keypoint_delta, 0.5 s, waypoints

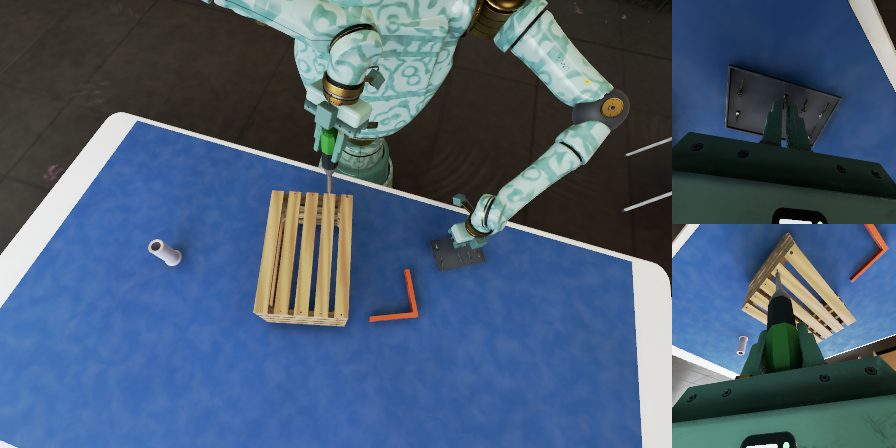R -6 528 391, -18 96 -23, 80 0 -60, 34. L 381 879 324, 0 100 0, 97 0 26, 7. Base. Camera 910, 2 92 40, 100 -2 0

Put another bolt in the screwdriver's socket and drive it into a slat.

R500505501509500493493500506 L500500500504500501496500499 B500500500
